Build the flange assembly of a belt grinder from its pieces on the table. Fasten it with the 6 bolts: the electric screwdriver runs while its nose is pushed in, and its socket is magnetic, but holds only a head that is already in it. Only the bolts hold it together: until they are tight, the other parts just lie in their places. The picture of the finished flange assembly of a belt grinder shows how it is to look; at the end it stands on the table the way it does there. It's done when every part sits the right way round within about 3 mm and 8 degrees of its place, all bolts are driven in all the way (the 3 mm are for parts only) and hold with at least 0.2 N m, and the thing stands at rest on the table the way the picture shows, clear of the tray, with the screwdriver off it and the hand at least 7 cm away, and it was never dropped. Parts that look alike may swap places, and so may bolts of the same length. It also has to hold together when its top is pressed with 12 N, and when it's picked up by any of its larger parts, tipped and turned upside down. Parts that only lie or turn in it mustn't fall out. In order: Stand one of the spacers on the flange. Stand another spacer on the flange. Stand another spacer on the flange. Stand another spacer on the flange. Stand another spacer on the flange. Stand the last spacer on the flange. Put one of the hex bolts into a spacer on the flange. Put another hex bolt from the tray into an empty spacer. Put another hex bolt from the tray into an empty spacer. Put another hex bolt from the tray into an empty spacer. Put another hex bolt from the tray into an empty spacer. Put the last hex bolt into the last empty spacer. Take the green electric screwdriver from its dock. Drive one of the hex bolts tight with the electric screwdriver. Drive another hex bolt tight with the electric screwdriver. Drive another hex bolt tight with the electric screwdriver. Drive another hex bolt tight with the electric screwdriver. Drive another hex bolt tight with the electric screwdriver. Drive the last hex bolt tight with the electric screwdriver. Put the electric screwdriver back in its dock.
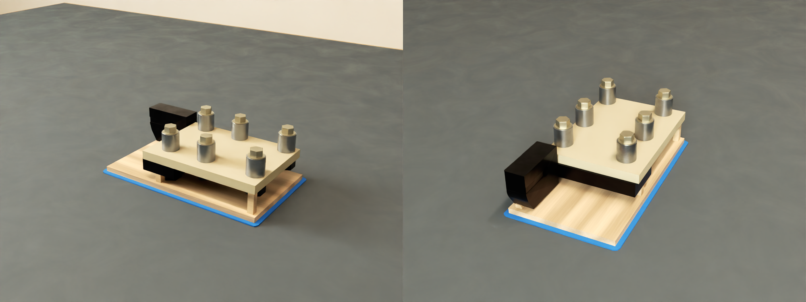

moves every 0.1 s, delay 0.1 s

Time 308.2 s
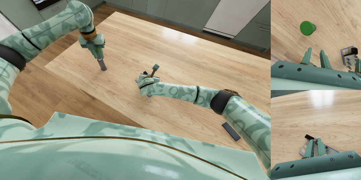C563 R526633343520564574596501474014e582583279 L449606357500600500600500500029e398558305

hold
hold
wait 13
R499500499499500501500
hold
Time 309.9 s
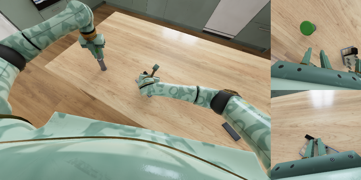C563 R526633343520564574596501474014e582583279 L449606357500600500600500500029e398558305

R499500499498500501500
R500500499498500501500
R500501499499500501500
R501502500
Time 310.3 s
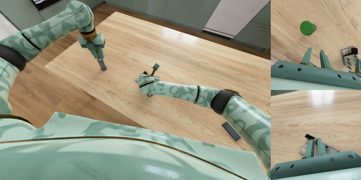C563 R525633343519566572596502474014e582583279 L449606357500600500600500500029e398558305

R501504500
R501506500
R500500499
hold
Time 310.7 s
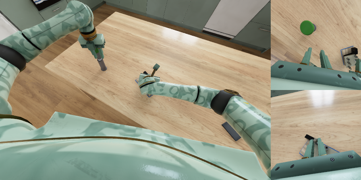C563 R526633344519565573596502474014e582583279 L449606357500600500600500500029e398558306

hold
R500500499
hold
hold
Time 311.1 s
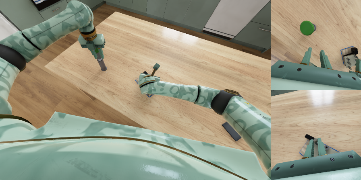C563 R526633343518566572596502474014e582583279 L449606357500600500600500500029e398558305

hold
hold
hold
hold
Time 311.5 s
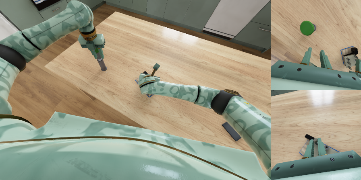C563 R526633343518566572596502474014e582583279 L449606357500600500600500500029e398558305

hold
hold
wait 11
R500500499
hold
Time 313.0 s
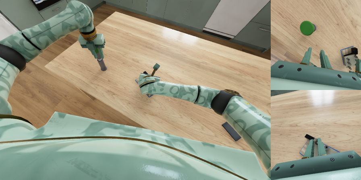C563 R526633343518566573596502474014e582583278 L449606357500600500600500500029e398558305

R501500498
hold
R500502499
R500503499
